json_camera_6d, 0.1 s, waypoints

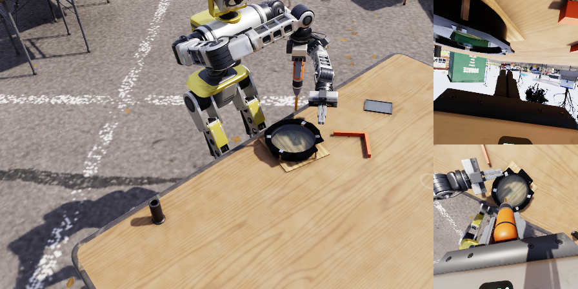R 291 -262 1487, 8 72 69, -21 69 -70, 36. L 408 -93 1629, -17 91 -38, 96 6 -28, 2. Base. Camera 1188, -8 -73 -68
{"right": {"position": [0.291, -0.262, 1.487], "rotation": [0.975, 0.088, -0.202, -0.206, 0.686, -0.697], "gripper": 0.036}, "left": {"position": [0.408, -0.093, 1.629], "rotation": [0.231, 0.409, 0.883, 0.958, 0.063, -0.280], "gripper": 0.002}, "base": [0.000, 0.000, 0.000]}

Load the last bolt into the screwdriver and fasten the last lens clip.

{"right": {"position": [0.291, -0.263, 1.486], "rotation": [0.977, 0.079, -0.198, -0.198, 0.685, -0.701], "gripper": 0.026}, "left": {"position": [0.330, -0.096, 1.648], "rotation": [0.116, 0.612, 0.782, 0.973, 0.088, -0.213], "gripper": 0.000}, "base": [0.000, 0.000, 0.000]}
